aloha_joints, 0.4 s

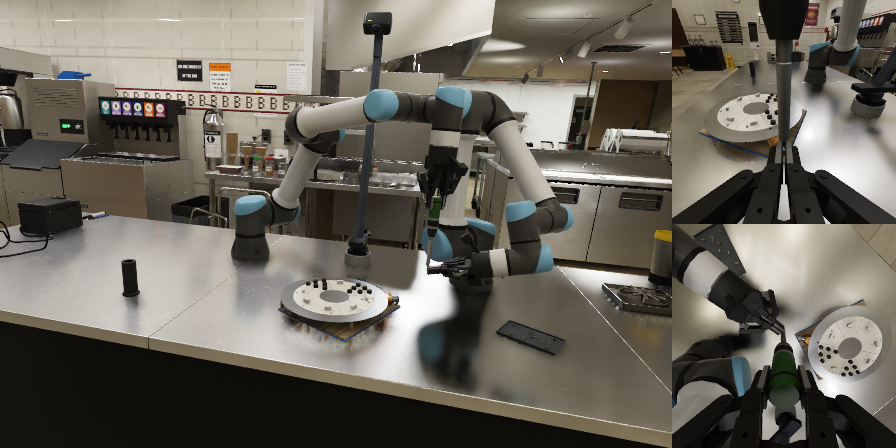R joints 57 35 45 79 91 22, 343 261 334, 0 -3 -100, 58 -81 2, 30. L joints -42 0 139 70 49 14, 345 283 135, -9 -96 -27, -100 9 0, 2. Camera 1476 231 532, -95 -21 -25, -23 97 5
[-0.728, -0.003, 2.425, 1.216, 0.850, 0.246, 0.02, 1.000, 0.613, 0.788, 1.381, 1.585, 0.382, 0.35]

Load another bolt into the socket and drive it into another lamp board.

[-0.728, -0.001, 2.424, 1.211, 0.850, 0.243, 0.00, 0.999, 0.601, 0.815, 1.406, 1.585, -0.015, 0.00]
